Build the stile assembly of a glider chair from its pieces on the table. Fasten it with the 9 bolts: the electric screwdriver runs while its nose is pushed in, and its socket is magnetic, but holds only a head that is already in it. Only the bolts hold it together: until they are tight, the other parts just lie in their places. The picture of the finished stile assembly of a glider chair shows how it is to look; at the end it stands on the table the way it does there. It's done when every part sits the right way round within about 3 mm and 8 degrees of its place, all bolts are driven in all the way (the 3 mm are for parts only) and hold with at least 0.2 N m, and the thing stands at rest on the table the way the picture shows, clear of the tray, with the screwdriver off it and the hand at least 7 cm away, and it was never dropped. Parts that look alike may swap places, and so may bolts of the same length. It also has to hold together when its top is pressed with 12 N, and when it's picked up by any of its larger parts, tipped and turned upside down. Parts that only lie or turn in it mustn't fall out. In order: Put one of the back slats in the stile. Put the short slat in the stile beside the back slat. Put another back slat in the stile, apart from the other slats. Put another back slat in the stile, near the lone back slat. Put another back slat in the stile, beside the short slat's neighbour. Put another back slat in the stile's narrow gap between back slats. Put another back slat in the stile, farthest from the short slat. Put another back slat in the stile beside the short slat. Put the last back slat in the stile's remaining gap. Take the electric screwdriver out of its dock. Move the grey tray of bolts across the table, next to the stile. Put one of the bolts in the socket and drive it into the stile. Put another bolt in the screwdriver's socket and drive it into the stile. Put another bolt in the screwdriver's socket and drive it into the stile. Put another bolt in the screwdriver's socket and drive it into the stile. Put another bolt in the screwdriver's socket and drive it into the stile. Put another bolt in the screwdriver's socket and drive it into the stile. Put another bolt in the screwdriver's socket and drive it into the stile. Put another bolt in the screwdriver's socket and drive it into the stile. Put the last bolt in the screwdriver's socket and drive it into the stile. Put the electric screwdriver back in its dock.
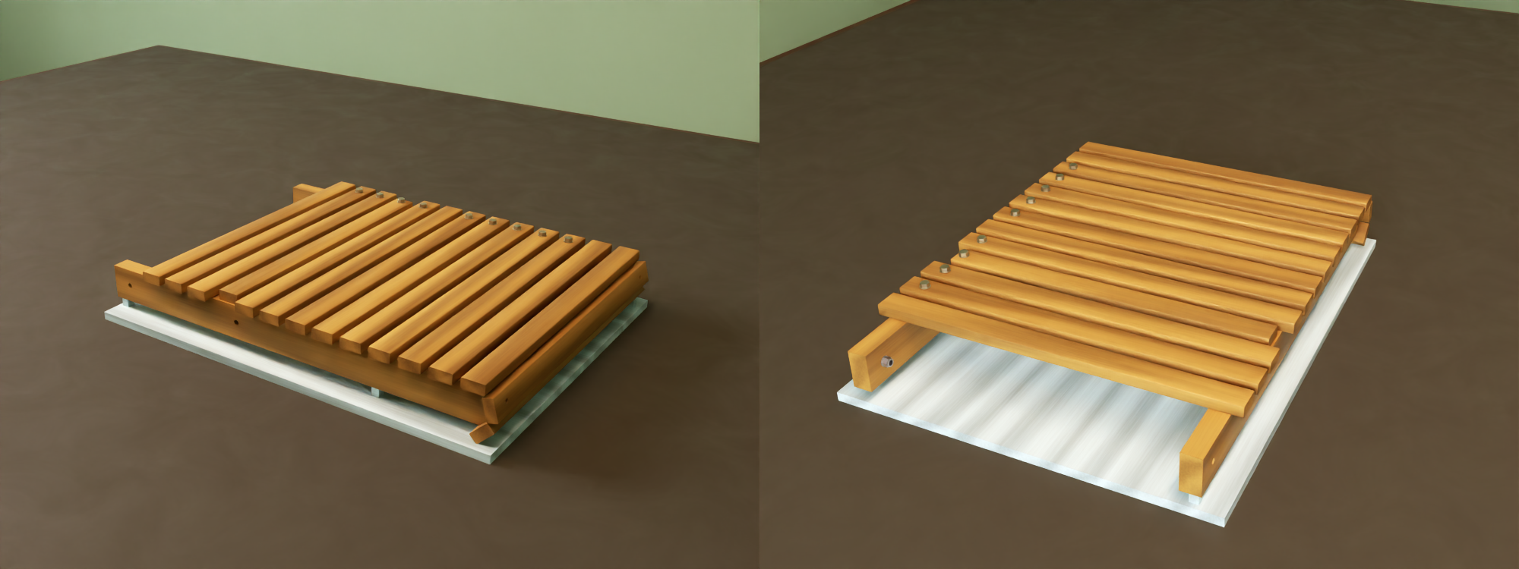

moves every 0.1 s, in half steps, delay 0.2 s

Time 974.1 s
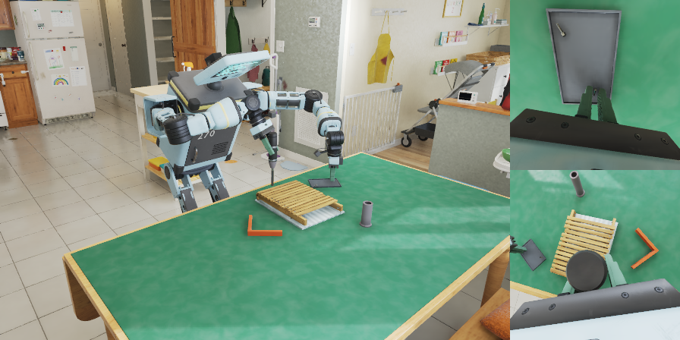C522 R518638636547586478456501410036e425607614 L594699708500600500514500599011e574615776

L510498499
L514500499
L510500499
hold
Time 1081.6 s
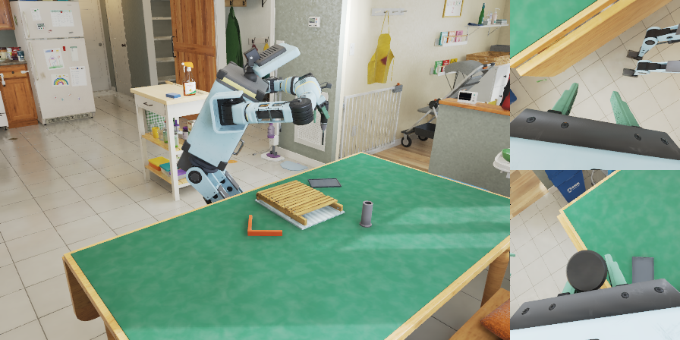C522 R589630750549586516530501405036e547603668 L578660830502594466401506509059e522617903

R509498402500518504500
R509500404500518504500
R511500403500518502500
R513498399498520502500
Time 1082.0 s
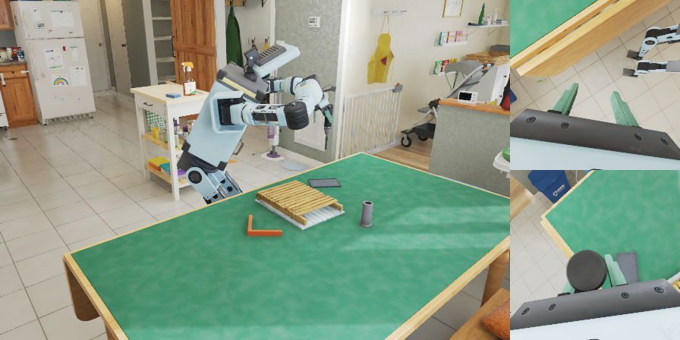C522 R592630728548587510516502401036e538605652 L578660830502594466401506509059e522617903

R511494399498520502500
R511494399500520502500
R509498400500518500500
R509500402500518500500
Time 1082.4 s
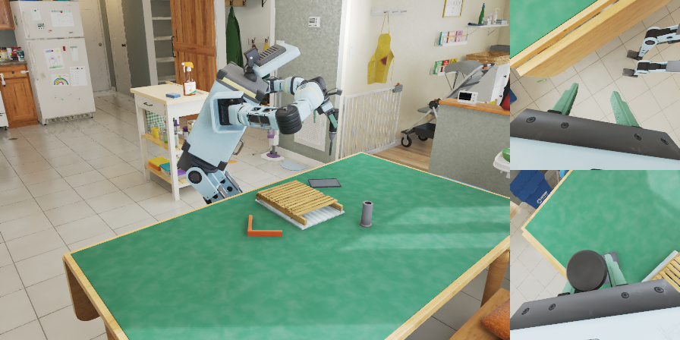C522 R594630706548588502502501400036e529606642 L578660830502594466401506509059e522617903

R509500400498520500500
R511498401498520500500
R511498401500518500500e462496473
R511498401500518500500 Le500500500
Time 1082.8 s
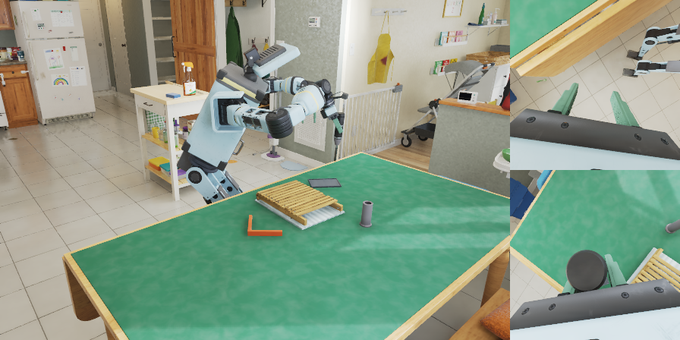C522 R597631685547588495488501401036e520608634 L578660830502594466401506509059e522617903

R509500402498520500500e467502482
R509494402498518498500
R507512400498518500500
R511496403498520498500
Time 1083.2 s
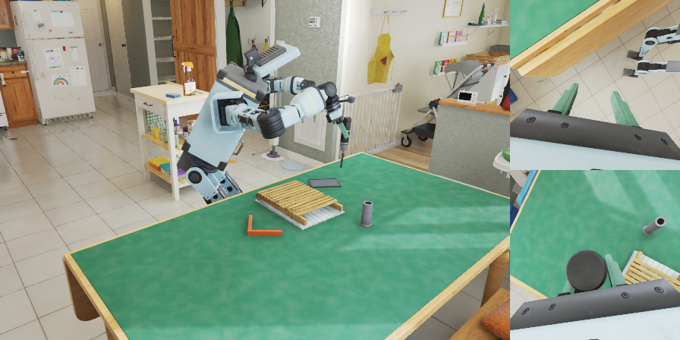C522 R599631663546588488474501403036e512608630 L578659830503594466401506509059e522616903

R509496402498520498500
R509496402498518498500
R507498400498518498500
R507498402500518496500
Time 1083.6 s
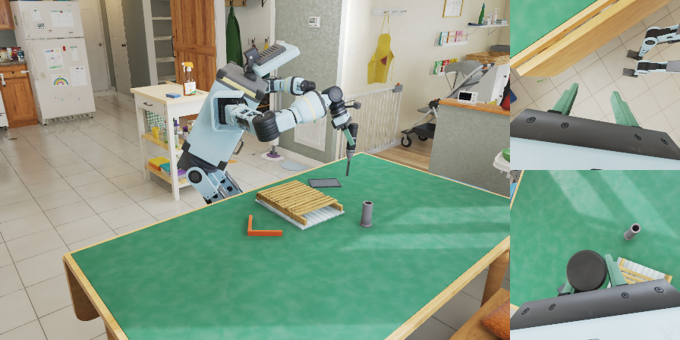C522 R602632642545587481461500408036e508608628 L578660830502594466401506509059e522616903

R507498400498520496500
R507498402498520496500
R508498414498516498500
R509496426498514498500
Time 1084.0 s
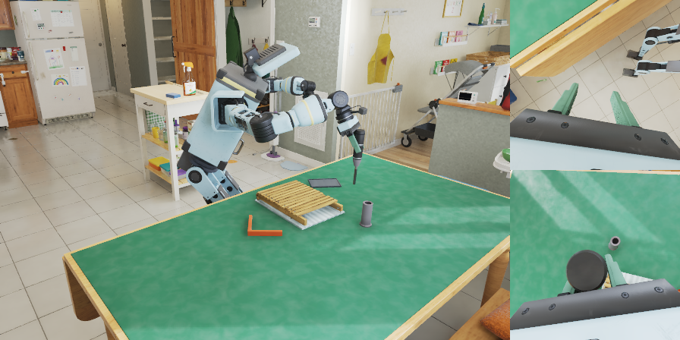C522 R603632620543587474448501415036e507609627 L578660830502594466401506509059e522616903

R508494450498510498500
R504492472498506498500
R501494488
R500496498
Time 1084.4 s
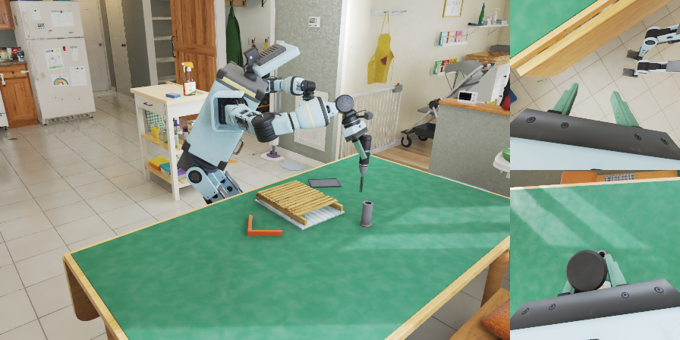C522 R605632606541586470441501419036e509608628 L578660830502594466401506509059e522616903

hold
hold
hold
hold
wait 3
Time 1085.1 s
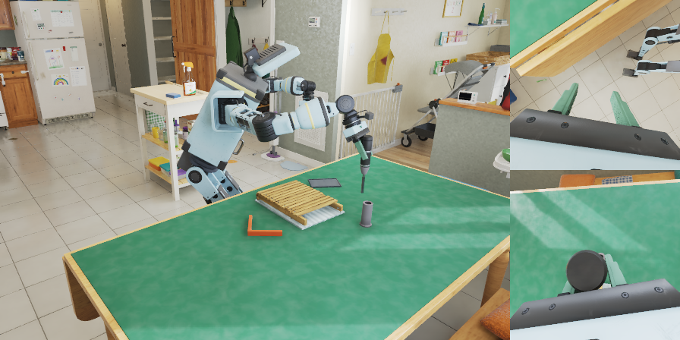C522 R605632605542586469440500420036e509608628 L578660830502594466401506509059e522616903

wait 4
R502500498
R507504492
R515512487
R519522481500500498500
R519532481
R515540483
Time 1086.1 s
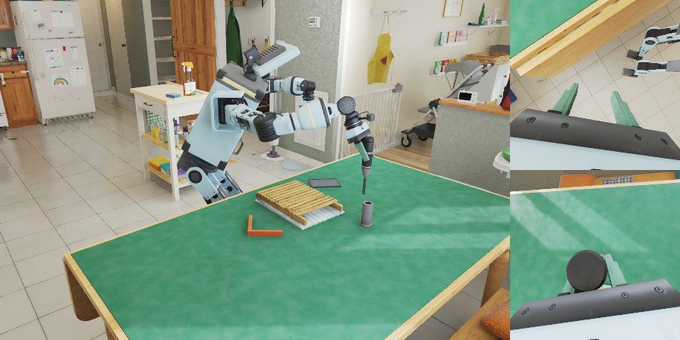C522 R608634603542586470440501420036e512609629 L578660830502594466401506509059e522616903

R511546491
R504548496
R500550500
R498552500
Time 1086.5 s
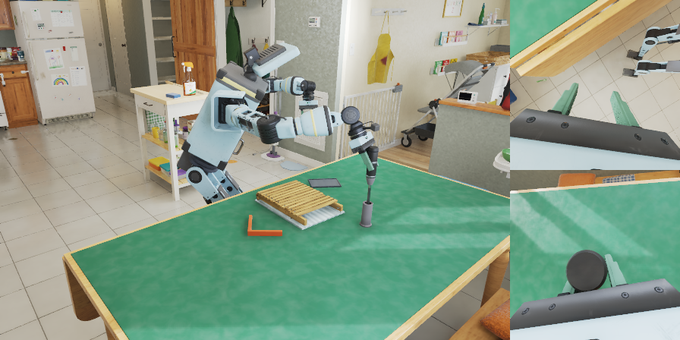C522 R611644600542585470440501420036e513613630 L578660830502594466401506509059e522616903

R498550500
R498542500
R498530502e496504498
R498518502
